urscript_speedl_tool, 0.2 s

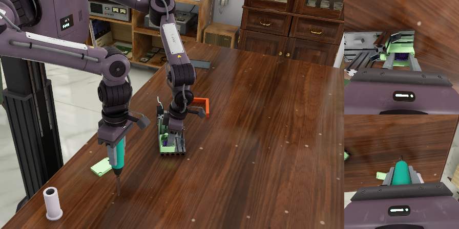R -126 661 795, 0 100 -1, -37 -1 -93, 36. L 27 823 1086, -17 99 0, -3 0 -100, 37. Base. Camera 873, 2 54 84, 100 -4 0

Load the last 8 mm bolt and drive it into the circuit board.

speedl(in_tool([0.000, 0.000, 0.000, 0.00, 0.00, 0.00]), a=5) # right
rq_move(194) # right
speedl(in_tool([0.001, 0.001, 0.002, 0.01, 0.00, 0.00]), a=5) # left
rq_move(255) # left
set_base([0.000, 0.000, 0.00])
